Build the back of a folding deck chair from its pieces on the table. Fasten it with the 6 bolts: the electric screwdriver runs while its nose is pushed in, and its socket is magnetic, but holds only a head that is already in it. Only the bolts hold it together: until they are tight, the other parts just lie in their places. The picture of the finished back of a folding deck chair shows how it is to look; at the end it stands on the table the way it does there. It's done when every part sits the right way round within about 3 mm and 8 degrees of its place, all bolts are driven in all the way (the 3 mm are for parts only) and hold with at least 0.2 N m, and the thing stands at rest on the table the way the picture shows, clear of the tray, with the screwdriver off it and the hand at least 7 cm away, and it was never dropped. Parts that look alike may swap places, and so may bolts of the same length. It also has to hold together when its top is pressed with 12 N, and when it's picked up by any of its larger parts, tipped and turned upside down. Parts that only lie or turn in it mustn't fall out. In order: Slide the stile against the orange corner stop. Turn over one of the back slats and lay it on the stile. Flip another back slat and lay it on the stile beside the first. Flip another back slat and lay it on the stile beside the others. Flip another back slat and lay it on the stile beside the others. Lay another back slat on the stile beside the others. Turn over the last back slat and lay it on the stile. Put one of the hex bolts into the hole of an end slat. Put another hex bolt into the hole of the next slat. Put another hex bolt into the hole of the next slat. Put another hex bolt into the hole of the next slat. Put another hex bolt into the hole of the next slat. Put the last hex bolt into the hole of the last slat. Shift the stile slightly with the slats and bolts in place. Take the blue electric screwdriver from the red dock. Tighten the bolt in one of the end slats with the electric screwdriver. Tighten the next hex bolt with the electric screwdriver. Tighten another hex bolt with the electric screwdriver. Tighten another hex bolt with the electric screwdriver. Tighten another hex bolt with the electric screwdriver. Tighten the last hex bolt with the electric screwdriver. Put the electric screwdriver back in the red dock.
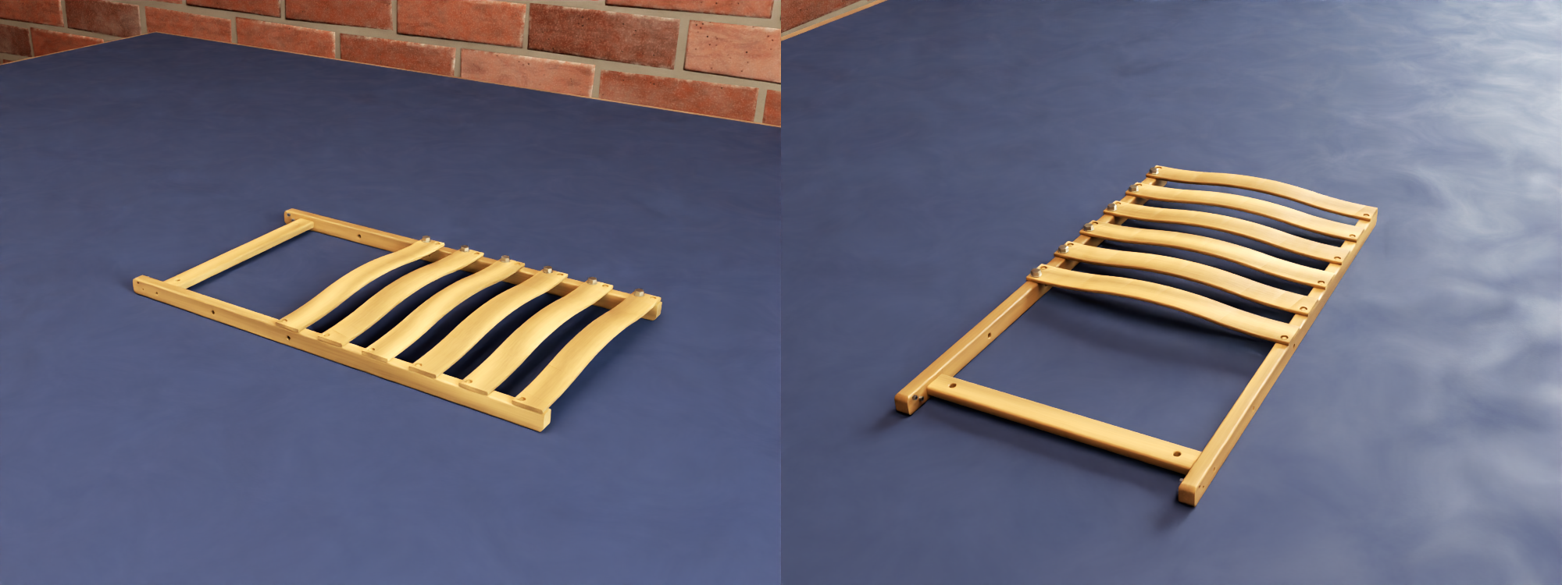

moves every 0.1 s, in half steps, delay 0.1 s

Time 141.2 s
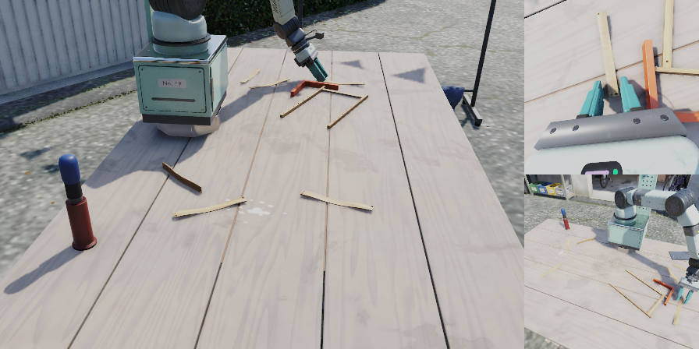C529 R555657713559578482471500404030e499545680

R500500500500500500495
hold
R500500500500500500495
hold
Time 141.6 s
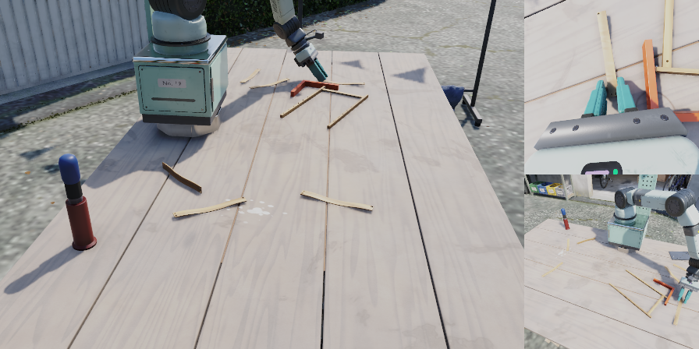C529 R555657713559578482471500404018e499545680

R500500500500500500495
hold
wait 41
R500482497500502506500
R501456493501502513500
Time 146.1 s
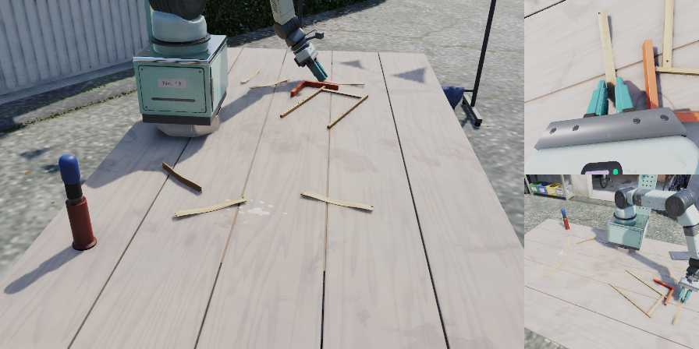C529 R555657713559579482471500404018e499545680

R497436480504504521500
R490430462504508530500
R483428444507510535500
R479432434509510537500
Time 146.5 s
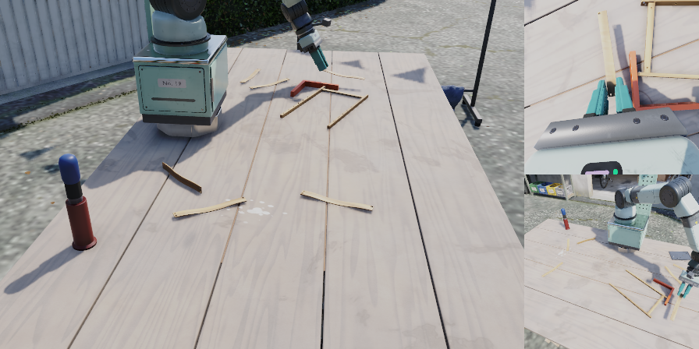C529 R554644707544588482467497406018e504533671

R477438429510510538500e543436391
R477444424510510538500
R478450419511510537500
R477454415513512538500
